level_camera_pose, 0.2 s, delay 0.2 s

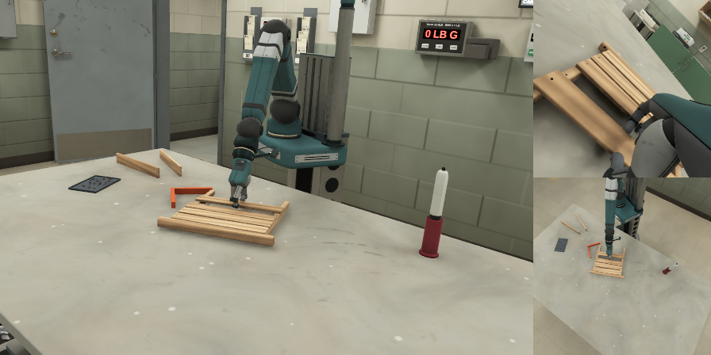R -52 484 1280, -1 100 0, -27 0 -96, 19, tips 16 24 106, 18 71 107, 7 45 62. Base. Camera 501, 2 29 96, 100 -6 0
R487621570499600500473500404019t500500500i500500500m500500500 B500500500

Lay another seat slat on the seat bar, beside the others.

R487621570499600500473500404023t499497500i500503500m500500501
